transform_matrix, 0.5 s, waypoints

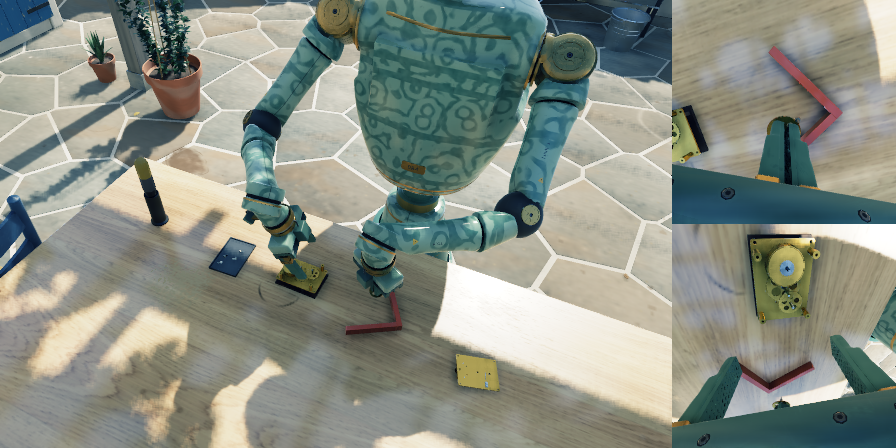R 426 -154 132, -22 32 -92, -96 -23 15, 90. L 420 22 104, -21 0 -98, 49 87 -10, 3. Base. Camera 1056 172 983, -64 -26 -72, -40 91 3
right matrix: 0.165 -0.961 -0.221 0.426 -0.919 -0.231 0.320 -0.154 -0.359 0.151 -0.921 0.132; gripper: 0.090
left matrix: -0.846 0.490 -0.211 0.420 0.500 0.866 0.003 0.022 0.184 -0.103 -0.977 0.104; gripper: 0.003
base: 0.000 0.000 0.000

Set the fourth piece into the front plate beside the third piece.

left matrix: -0.846 0.489 -0.211 0.420 0.500 0.866 0.003 0.022 0.184 -0.103 -0.978 0.104; gripper: 0.000
base: 0.000 -0.048 -0.002
